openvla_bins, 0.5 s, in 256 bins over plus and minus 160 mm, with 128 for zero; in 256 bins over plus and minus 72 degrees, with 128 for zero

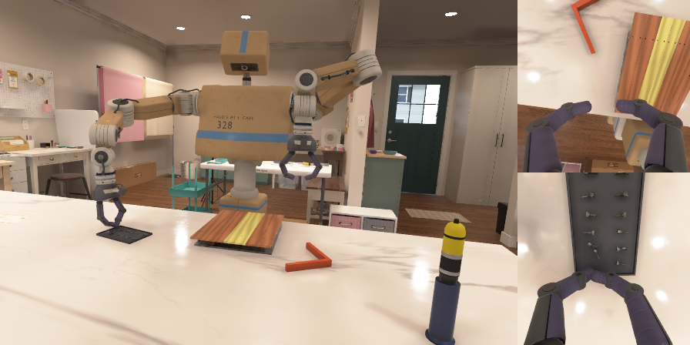R -499 182 1047, 5 99 11, -47 12 -88, 0, tips 0 -21 143, 0 -11 136. L 132 26 1006, -4 99 16, -100 -5 3, 32, tips 0 25 130, 0 -24 130. Base. Camera 378, 4 -99 -16

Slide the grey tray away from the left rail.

100 124 161 128 128 128 0 128 128 128 128 128 128 128 128 128 128 128 128 65 128 128 128 128 128 128 128 128 128
